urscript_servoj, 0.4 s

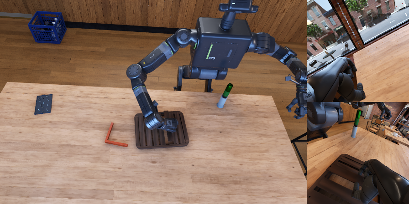R joints 49 51 -55 82 106 -91 -69, 384 -271 809, -31 -4 -95, -13 99 0, 13, tips 17 28 106, 17 66 107, 6 45 63, -10 43 56, -22 42 51. L joints -34 54 44 131 65 -53 18, 371 395 954, 31 -20 -93, -95 -3 -31, 23, tips 17 -21 107, 16 -73 107, 7 -44 74, -10 -40 66, -21 -39 60. Torso joints 283. Base. Camera 1037 -403 1881, -61 3 -79, -2 100 6
servoj([0.8603, 0.8979, -0.9552, 1.4315, 1.8426, -1.5856, -1.2043]) # right
rq_move(220) # right
set_thumb([0.017, 0.028, 0.106]) # right
set_index([0.017, 0.066, 0.107]) # right
set_middle([0.006, 0.045, 0.063]) # right
set_ring([-0.010, 0.043, 0.056]) # right
set_little([-0.022, 0.042, 0.051]) # right
servoj([-0.5878, 0.9432, 0.7643, 2.2884, 1.1277, -0.9259, 0.3229]) # left
rq_move(194) # left
set_thumb([0.017, -0.021, 0.107]) # left
set_index([0.016, -0.073, 0.107]) # left
set_middle([0.007, -0.044, 0.074]) # left
set_ring([-0.010, -0.040, 0.066]) # left
set_little([-0.021, -0.039, 0.060]) # left
set_torso([0.283])
set_base([0.000, 0.000, 0.0000])

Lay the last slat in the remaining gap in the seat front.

servoj([0.8600, 0.8954, -0.9561, 1.4272, 1.8394, -1.5843, -1.2062]) # right
rq_move(255) # right
set_thumb([0.017, 0.034, 0.104]) # right
set_index([0.018, 0.061, 0.105]) # right
set_middle([0.006, 0.045, 0.062]) # right
set_ring([-0.010, 0.043, 0.055]) # right
set_little([-0.021, 0.042, 0.051]) # right
servoj([-0.5878, 0.9443, 0.7642, 2.2884, 1.1274, -0.9269, 0.3237]) # left
set_index([0.017, -0.074, 0.107]) # left
set_ring([-0.010, -0.040, 0.067]) # left
